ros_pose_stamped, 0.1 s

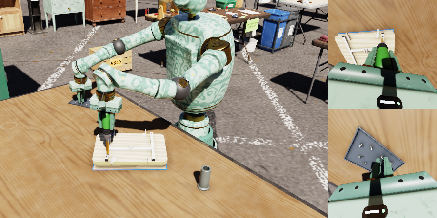R 582 -291 21, 1 -11 -99, 100 9 0, 10. L 628 307 196, -1 0 -100, 76 -65 0, 33. Base. Camera 963 1350 849, -43 -77 -47, -89 46 6
right_pose: {position: {x: 0.5822, y: -0.2910, z: 0.0213}, orientation: {x: 0.673, y: 0.738, z: -0.037, w: 0.041}}
right_gripper: {position: 0.0100}
left_pose: {position: {x: 0.6280, y: 0.3075, z: 0.1963}, orientation: {x: -0.907, y: -0.421, z: 0.003, w: 0.001}}
left_gripper: {position: 0.0333}
base: {forward: 0.0000, left: 0.0000, turn_left: 0.000}

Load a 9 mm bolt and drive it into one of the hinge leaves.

right_pose: {position: {x: 0.5823, y: -0.2919, z: 0.0186}, orientation: {x: 0.673, y: 0.738, z: -0.037, w: 0.041}}
left_pose: {position: {x: 0.6277, y: 0.3073, z: 0.1974}, orientation: {x: -0.907, y: -0.421, z: 0.002, w: 0.001}}
left_gripper: {position: 0.0234}
base: {forward: -0.0001, left: -0.0002, turn_left: 0.000}
